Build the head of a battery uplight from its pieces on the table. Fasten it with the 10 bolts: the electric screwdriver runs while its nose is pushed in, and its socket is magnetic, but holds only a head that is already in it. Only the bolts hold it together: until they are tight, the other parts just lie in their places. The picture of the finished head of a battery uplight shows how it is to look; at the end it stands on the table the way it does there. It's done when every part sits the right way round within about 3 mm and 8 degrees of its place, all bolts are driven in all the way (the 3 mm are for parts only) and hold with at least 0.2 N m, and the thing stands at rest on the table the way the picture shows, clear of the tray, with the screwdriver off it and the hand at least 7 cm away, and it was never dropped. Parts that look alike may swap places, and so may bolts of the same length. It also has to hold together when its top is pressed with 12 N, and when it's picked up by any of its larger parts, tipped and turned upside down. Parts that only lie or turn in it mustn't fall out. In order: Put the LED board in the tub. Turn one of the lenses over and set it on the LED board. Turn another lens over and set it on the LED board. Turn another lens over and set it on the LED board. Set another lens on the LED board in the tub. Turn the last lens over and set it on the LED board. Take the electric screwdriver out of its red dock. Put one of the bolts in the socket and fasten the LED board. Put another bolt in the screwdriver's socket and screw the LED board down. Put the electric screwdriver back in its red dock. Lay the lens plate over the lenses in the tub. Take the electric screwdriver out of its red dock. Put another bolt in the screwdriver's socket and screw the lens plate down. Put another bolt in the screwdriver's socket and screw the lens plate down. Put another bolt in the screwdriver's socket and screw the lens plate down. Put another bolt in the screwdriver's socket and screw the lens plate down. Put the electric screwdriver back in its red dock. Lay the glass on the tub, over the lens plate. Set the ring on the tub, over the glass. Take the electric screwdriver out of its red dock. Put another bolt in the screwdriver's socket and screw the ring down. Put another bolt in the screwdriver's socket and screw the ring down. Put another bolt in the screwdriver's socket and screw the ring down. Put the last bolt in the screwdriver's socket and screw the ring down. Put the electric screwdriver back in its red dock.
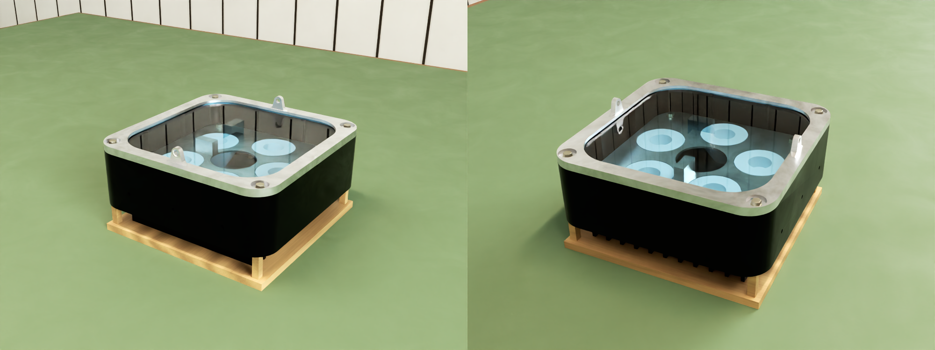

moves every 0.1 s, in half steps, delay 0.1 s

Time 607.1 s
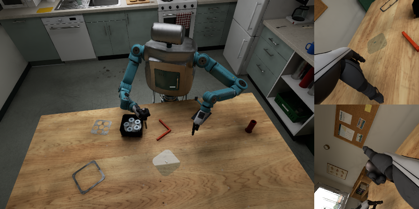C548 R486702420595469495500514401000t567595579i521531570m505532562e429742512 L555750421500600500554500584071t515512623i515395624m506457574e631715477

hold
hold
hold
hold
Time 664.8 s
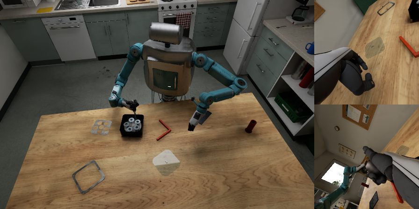C548 R466726463592470526530509405000t566595579i521530570m505532561e417751544 L551750420499600500556500583005t518467606i518438608m506457574e629710474

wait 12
R500500500
R500504500
hold
R500504500
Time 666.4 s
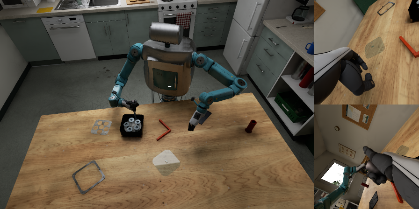C548 R466727463592470527530509405000t566595579i521530570m505532561e417751544 L551750420499600500556500583005t518467606i518438608m506457574e629710474

hold
R498500500
hold
R502500500
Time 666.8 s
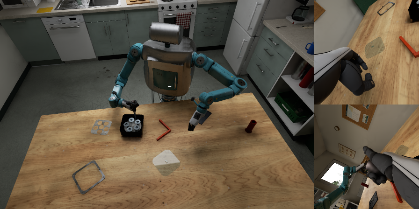C548 R466727463592470526530509405000t566595579i521530570m505532561e418751544 L551750420499600500556500583005t518467606i518438608m506457574e629710474

R504500501
hold
R501498502
hold
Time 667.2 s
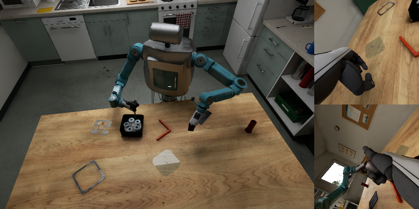C548 R466727463592470526530509405000t566595579i521530570m505532561e418751545 L551750420499600500556500583005t518467606i518438608m506457574e629710474

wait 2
R500500500
R500502498
hold
R500500500
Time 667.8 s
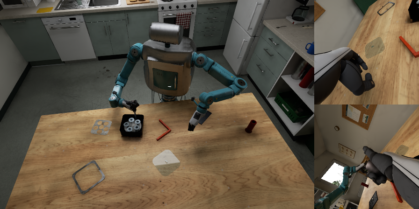C548 R466728463592470526530509405000t566595579i521530570m505532561e418751545 L551750420499600500556500583005t518467606i518438608m506457574e629710474

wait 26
R500500500
R500502500
hold
R502502500
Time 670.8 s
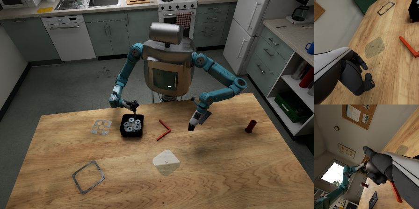C548 R466728463592470526530509405000t566595579i521530570m505532561e418751545 L551750420499600500556500583005t518467606i518438608m506457574e629710474

R502502500
R502502500
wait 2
R500500502
R498500500
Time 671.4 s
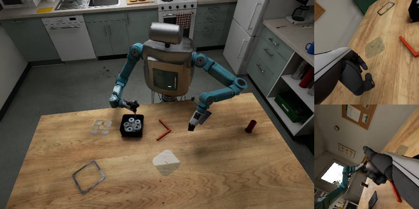C548 R466729463592470526530509405000t566595579i521530570m505532561e418752545 L551750420499600500556500583005t518467606i518438608m506457574e629710474

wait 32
R500500500
hold
R500502500
hold
hold
hold
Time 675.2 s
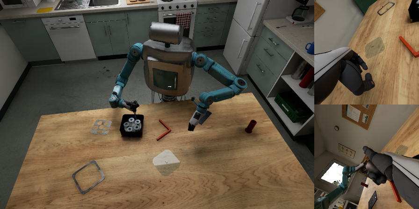C548 R466729463592470527530509405000t566595579i521530570m505532561e418751545 L551750420499600500556500583005t518467606i518438608m506457574e629710474

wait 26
R500502500
hold
hold
R500502502
R500504502
R502506500
R502508499
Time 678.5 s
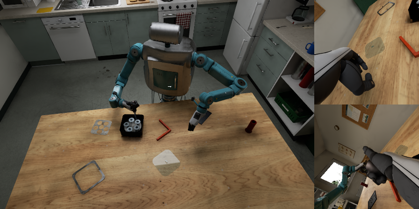C548 R466729463592471527530509405000t567595579i521530570m505532561e418751545 L551750420499600500556500583005t518467606i518438608m506457574e629710474

R500508500
R500508500
R502508500
R502508500502500499500
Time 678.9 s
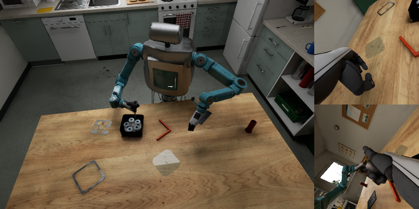C548 R466730463592471527530509405000t567595579i521530570m505532561e418752545 L551750420499600500556500583005t518467606i518438608m506457574e629710474

hold
hold
hold
hold
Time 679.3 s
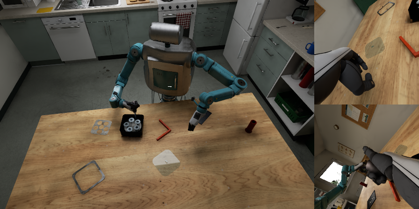C548 R467730464592472527530509405000t567595579i521530570m505532561e418752545 L551750420499600500556500583005t518467606i518438608m506457574e629710474

hold
hold
hold
hold
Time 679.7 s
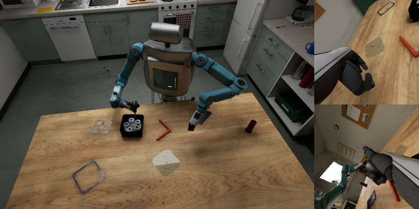C548 R467730464592472527530509405000t567595579i521530570m505532561e418752545 L551750420499600500556500583005t518467606i518438608m506457574e629710474

R500508500
hold
hold
hold
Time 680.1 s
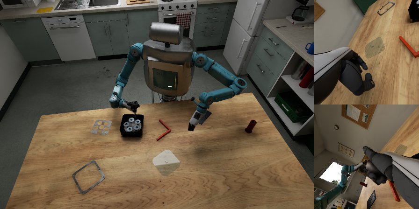C548 R467730464592472527530509405000t567595579i521530570m505532561e418752545 L551750420499600500556500583005t518467606i518438608m506457574e629710474

hold
hold
R498506500
hold
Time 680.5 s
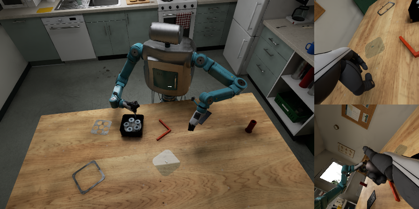C548 R467730464592472527530509405000t567595579i521530570m505532561e418752545 L551750420499600500556500583005t518467606i518438608m506457574e629710474

hold
R500506498
hold
hold
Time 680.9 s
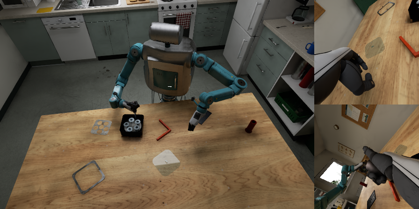C548 R467730463592472527530509405000t567595579i521530570m505532561e418752545 L551750420499600500556500583005t518467606i518438608m506457574e629710474

R500508500
hold
hold
hold
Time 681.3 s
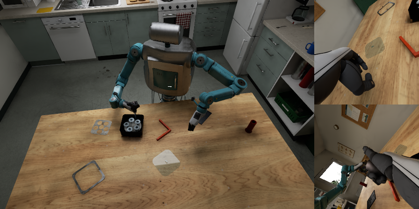C548 R467731463592472527530509405000t567595579i521530570m505532561e418752545 L551750420499600500556500583005t518467606i518438608m506457574e629710474

hold
hold
hold
hold
